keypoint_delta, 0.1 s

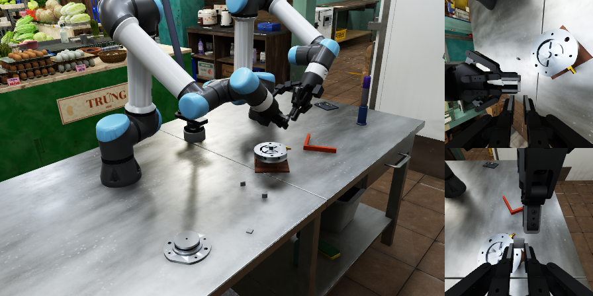R 187 476 1174, 50 71 50, 70 1 -71, 16. L 240 450 1202, -51 70 -50, 49 71 51, 15. Camera 673, -2 43 90, 100 4 0

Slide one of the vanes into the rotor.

R500500500512500488489500512 L488507504497500503498500502
